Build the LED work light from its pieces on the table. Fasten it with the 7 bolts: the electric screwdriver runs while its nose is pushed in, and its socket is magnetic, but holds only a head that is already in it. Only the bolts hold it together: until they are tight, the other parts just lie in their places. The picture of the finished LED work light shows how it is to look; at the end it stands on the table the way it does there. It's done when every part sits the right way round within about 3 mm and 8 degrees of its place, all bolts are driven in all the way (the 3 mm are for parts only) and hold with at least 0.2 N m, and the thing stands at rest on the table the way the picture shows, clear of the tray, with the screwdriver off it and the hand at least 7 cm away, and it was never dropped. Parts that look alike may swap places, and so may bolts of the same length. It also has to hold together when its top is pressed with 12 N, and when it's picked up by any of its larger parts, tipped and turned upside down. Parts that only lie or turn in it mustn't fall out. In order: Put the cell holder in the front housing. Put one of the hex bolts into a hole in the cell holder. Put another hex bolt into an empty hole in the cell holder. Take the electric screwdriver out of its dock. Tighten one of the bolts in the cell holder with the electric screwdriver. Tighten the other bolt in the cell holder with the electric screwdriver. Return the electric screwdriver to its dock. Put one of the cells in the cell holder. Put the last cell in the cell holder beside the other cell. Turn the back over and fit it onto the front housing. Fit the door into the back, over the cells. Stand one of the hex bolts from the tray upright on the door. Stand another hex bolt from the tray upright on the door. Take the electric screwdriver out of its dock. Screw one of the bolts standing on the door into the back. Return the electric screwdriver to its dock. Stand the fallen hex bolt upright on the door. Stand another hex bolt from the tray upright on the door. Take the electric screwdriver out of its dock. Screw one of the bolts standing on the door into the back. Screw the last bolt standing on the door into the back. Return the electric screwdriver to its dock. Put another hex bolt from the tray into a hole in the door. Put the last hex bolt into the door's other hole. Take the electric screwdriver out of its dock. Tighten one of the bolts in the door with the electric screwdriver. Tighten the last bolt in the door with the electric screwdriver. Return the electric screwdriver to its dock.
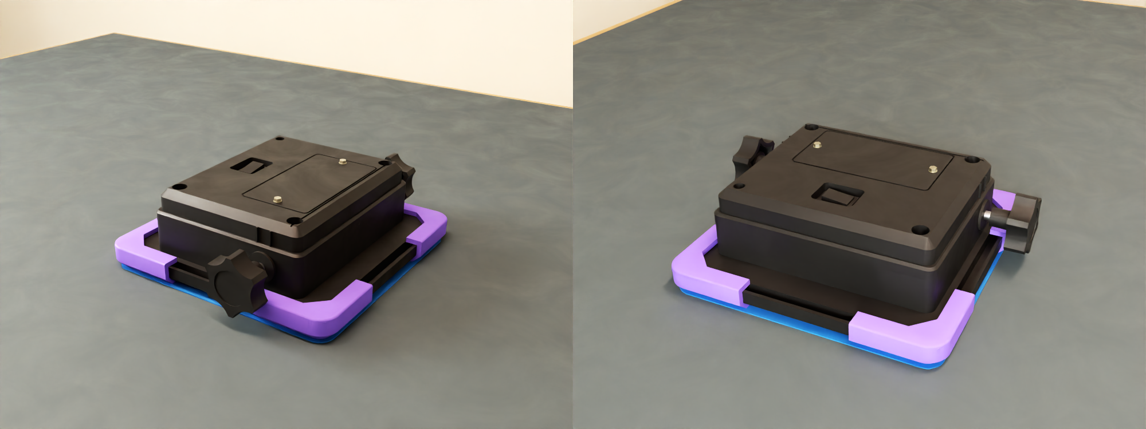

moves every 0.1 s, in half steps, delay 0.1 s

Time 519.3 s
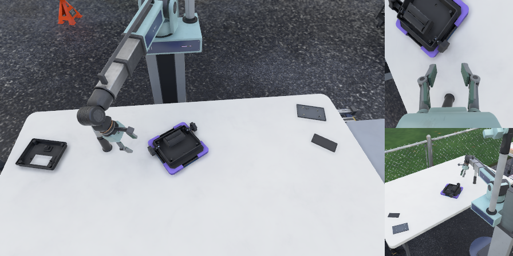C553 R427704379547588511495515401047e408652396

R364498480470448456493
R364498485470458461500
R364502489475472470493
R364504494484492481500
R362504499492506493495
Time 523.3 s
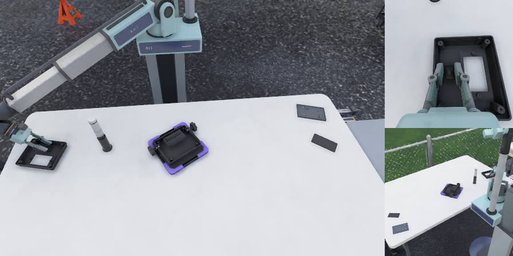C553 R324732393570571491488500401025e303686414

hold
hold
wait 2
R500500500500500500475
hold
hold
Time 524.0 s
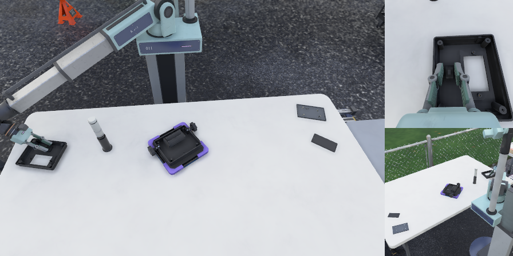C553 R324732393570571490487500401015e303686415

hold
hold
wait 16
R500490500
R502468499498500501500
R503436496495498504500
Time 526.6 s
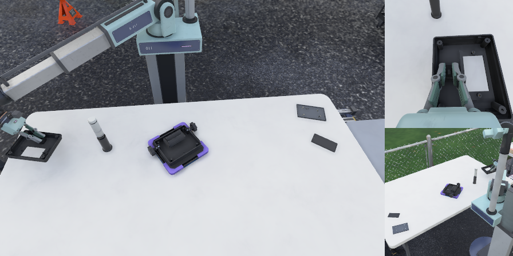C553 R330705392567573484491487401015e309662417

R576380488471488496500
R591388490471486496500
R600396492472484493500
R611408496475484494500
R618418501477484493500
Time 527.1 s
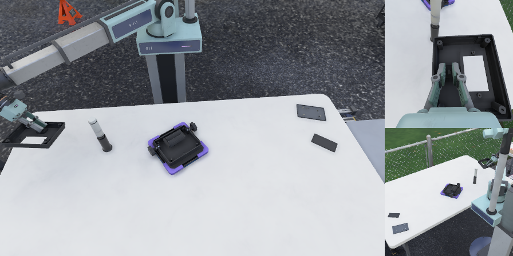C553 R350683390571567478501468405015e325645419

R624426505480482494500
R627434510482482495500
R629440516482482495500
R631446519487484495500
R632452521493488494500
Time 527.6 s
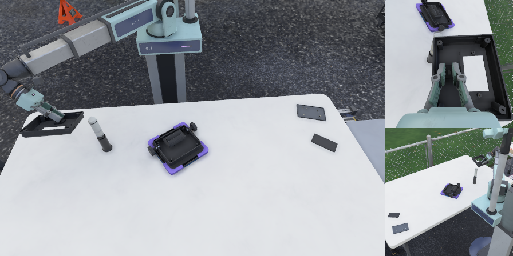C553 R373671392575563478510457410015e347635422

R635458522506496493500
R635462522524510486500
R635466522544524481500
R634470525562534477500
R634476525571540477500
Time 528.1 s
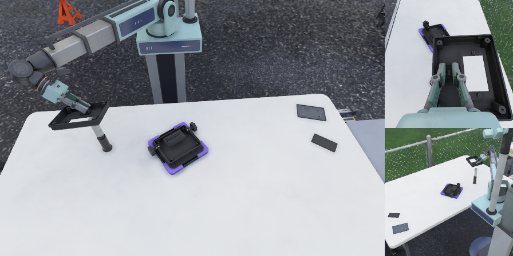C553 R404662396580558485496480402015e371630425

R633478528576540479500
R634482529578540483500
R632484530581538484500
R632488530582536485500
R630492531583534489500
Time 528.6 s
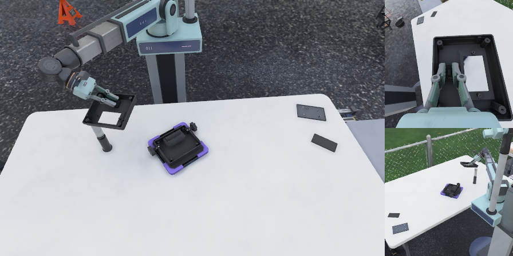C553 R429659402583555493471532410015e393629428

R628498532583534494500
R627502535584532495500
R625508534584532500500
R620512534585530502500
R617518533585528506500
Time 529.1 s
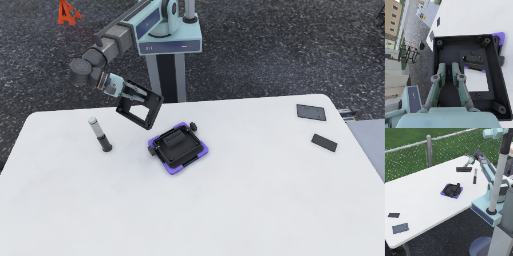C553 R456660408584553506456576452015e415631428

R613526533587528510500
R610532532587528514500
R605538530586528517500
R599544526583526520500
R595552523583526525500
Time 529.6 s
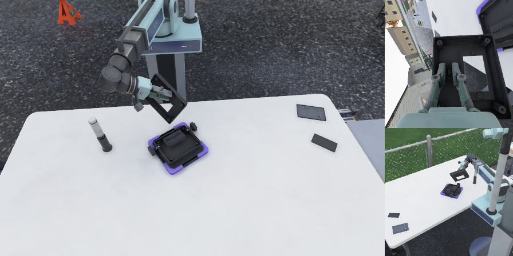C553 R479667414582552522444582513015e436637427

R592560521582526528500
R587570520582526532500
R581582517581526535500
R573598514580524537500
R565612507575522537500
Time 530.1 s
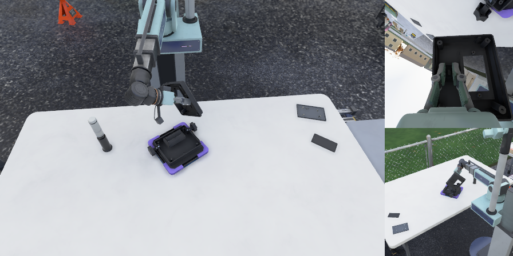C553 R497682418576552539437546563015e454650421

R553624504567518534500
R538628500558516530500
R522626496546510522500
R507614492534508515500
R495590489
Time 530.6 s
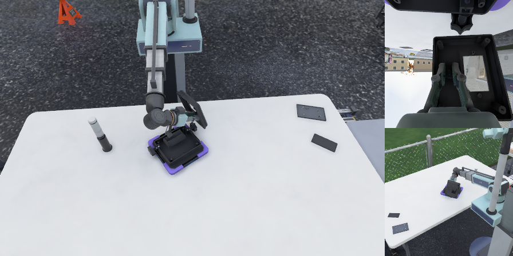C553 R504708418571547552439504579015e463674413

R489562490
R490532494
R495514498501500502500
hold
hold
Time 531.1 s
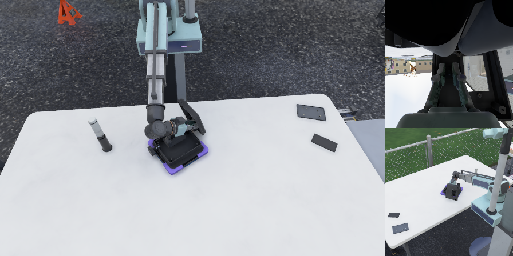C553 R503716417571547553440500580015e462681411

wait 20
R499500498
R492508493
R482514486502498499500
R482516484
hold
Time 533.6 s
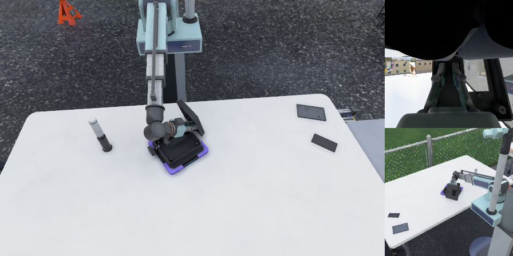C553 R501718415571546554440500580015e460683409

R496504495501500502500
hold
R498500501
hold
hold
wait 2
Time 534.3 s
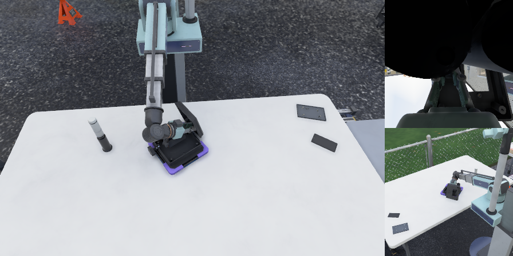C553 R500718415570547554440499580015e459683408

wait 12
R500500500500500500514
R500500500500500500510
hold
hold
hold
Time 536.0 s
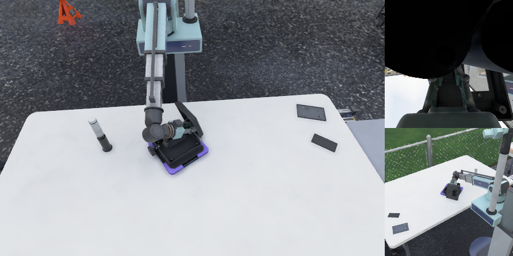C553 R500718415570547554440499580025e459683408

hold
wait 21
R489496492
R472488478
R450476460
R430464442497500499500
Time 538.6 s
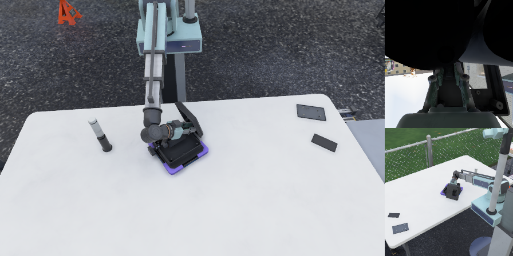C553 R497717412570547554440499580025e456682406

R438456421497504493500
R466454401494506483500
R505458385494508474511
R541462381495506467500
R566466393498504472528
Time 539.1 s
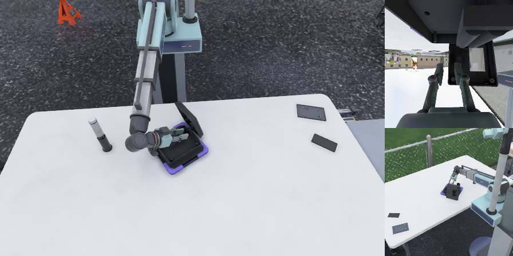C553 R493707390578538549444511582049e448679389

R584466416500498487500
R585470446501496515507
R574476474500494547500
R558482497498496570506
R545484510495498582500
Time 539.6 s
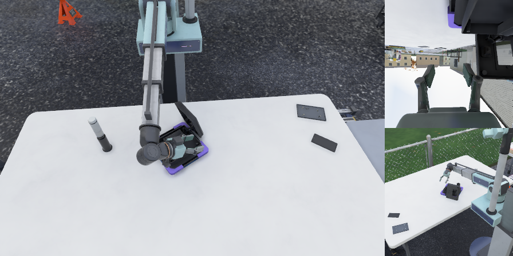C553 R507702381570550552440501580072e466669376

R538486520489500585506
R534488526484502587500
R531492532479502585504
R529492537474502585500
R524494542471502583500
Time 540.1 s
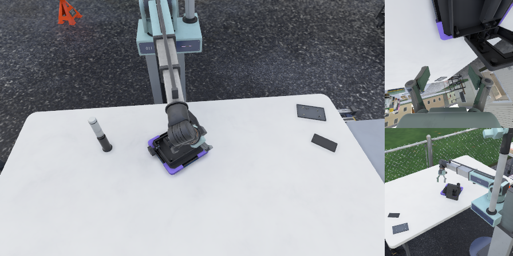C553 R514700386527586544449474582084e493649386

R521496548465502581500
R516498552460500579500
R513500556457498576500
R508504558454494575500
R504506560450492572500
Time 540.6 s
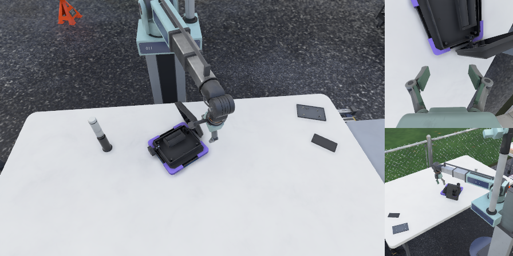C553 R518700398469594515466475591084e522644409

R500512564448488571500
R494514567446484568500
R488520568446480568500
R482524569445476566500
R476532567449472564500
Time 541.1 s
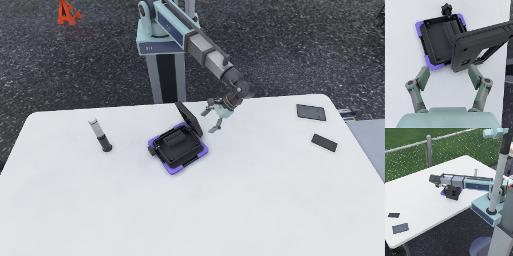C553 R516703410432570480464491593084e540659441

R471540565452468563500
R467546556462470556500
R464552541473476546500
R472544525483484530500
R483530510493492517500
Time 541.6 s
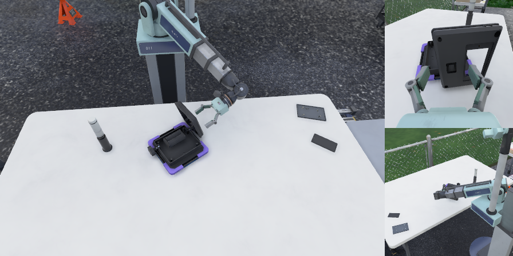C553 R509713421418531451448498585084e539685465

R493512503
hold
hold
hold
hold
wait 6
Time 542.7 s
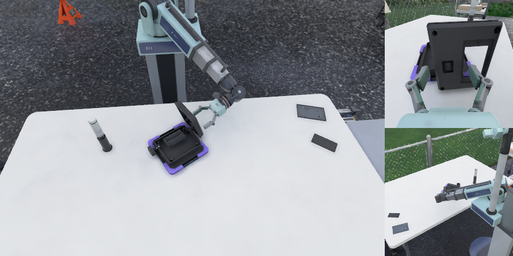C553 R509714421418529451448497585084e539687466

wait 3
R497502499
R490504494
R478510486
R474510483
hold
hold
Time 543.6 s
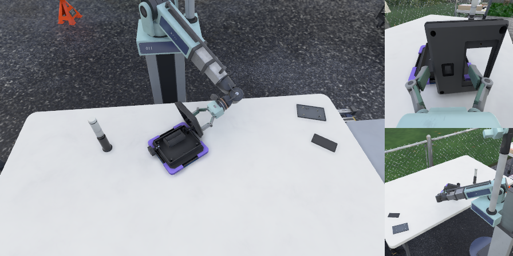C553 R505716419418530451448497585084e536689464

hold
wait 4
R500500500500500500471
hold
hold
hold
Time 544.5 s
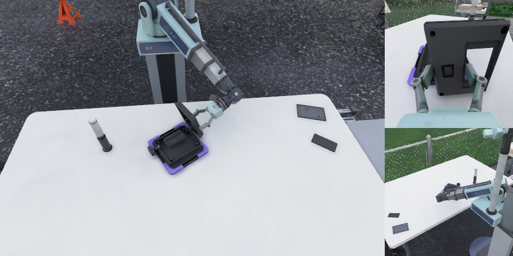C553 R505716419418530451448497585070e536689464

hold
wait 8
R506494504
R518482516
R528468522506502495500
R529456519519506484500
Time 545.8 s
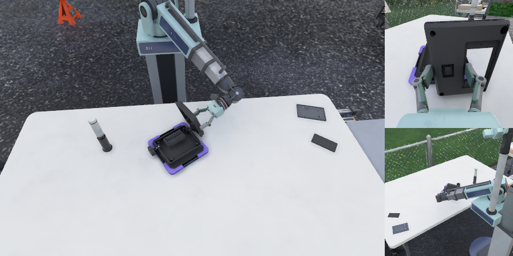C553 R508714421418530451448497585070e538686465

R518456505535508472500
R502464490550510461500
R491476480557508453500
R485484474558506446500
R484488472557502442500
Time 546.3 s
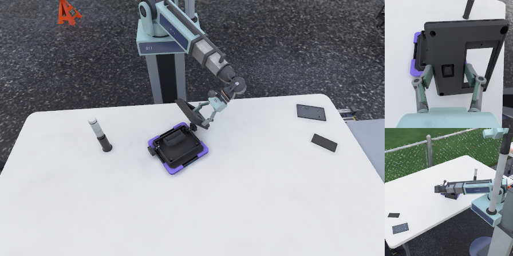C553 R508707419432569475450481584070e533664455

R484488470554498437500
R483488468549492435500
R482490467544490430500
R477490462535490430500
R471490454528492433500
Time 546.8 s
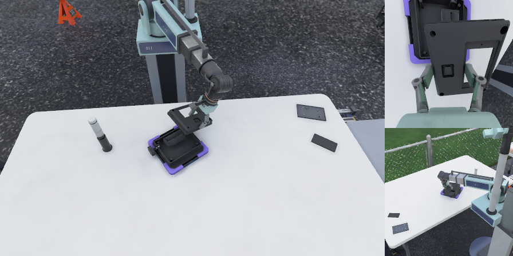C553 R505705413470595498437481576070e511648437

R462488438518498445500
R446488419510506464500
R434494403503514483500
R427506398503516496500
R436528413503516501500
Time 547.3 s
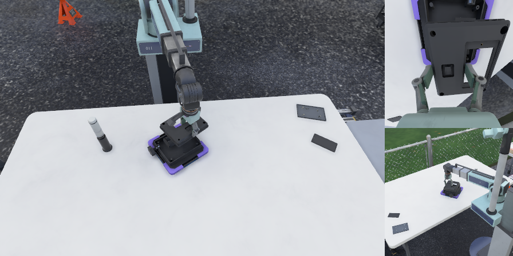C553 R494704397495600507437492577070e490645418

R458558445
R481574474
R495574494
R500554500
R501530502
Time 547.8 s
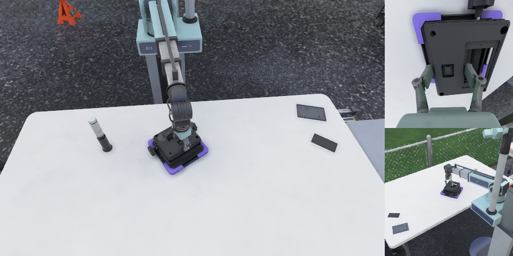C553 R488717390495600508441491580070e486656410

hold
hold
R500500500
hold
hold
hold
hold
R500500500
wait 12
R500502500498500501500
R501506502496500502500
